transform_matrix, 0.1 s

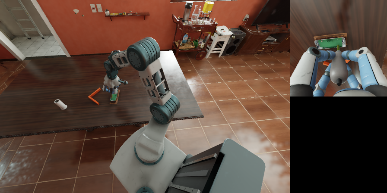R 548 -126 160, 26 10 -96, 19 97 15, 27, tips 0 -24 156, 24 0 157, 0 22 157, -23 0 157. Base. Head -48 53. Camera -10 108 796, 40 -45 -80, -74 -67 0
matrix: -0.946 0.189 0.264 0.548 0.222 0.970 0.099 -0.126 -0.237 0.152 -0.960 0.160; gripper: 0.027; thumb: 0.000 -0.024 0.156; index: 0.024 0.000 0.157; middle: 0.000 0.022 0.157; ring: -0.023 0.000 0.157
base: 0.000 0.000 0.000
head: -0.837 0.923

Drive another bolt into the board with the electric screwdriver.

matrix: -0.949 0.183 0.257 0.548 0.213 0.972 0.096 -0.125 -0.233 0.146 -0.962 0.160; gripper: 0.013; thumb: -0.001 -0.002 0.144; index: -0.015 0.011 0.130; middle: -0.005 -0.018 0.128; ring: 0.018 0.010 0.127
base: 0.000 0.000 0.001
head: -0.836 0.923
